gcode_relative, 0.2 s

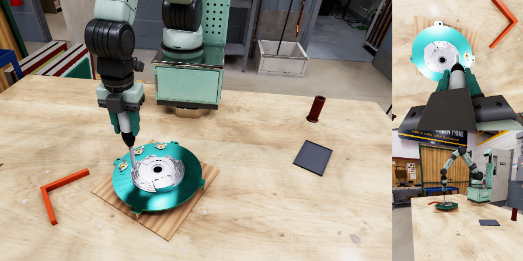R 438 -108 205, -1 0 -100, -2 -100 0, 35. Camera 916 107 600, -78 -6 -62, -11 99 3

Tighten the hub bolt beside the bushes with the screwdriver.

G91 G1 X-0.9 Y0.9 Z-4.2 A0.0 B0.0 C0.0 S0.0
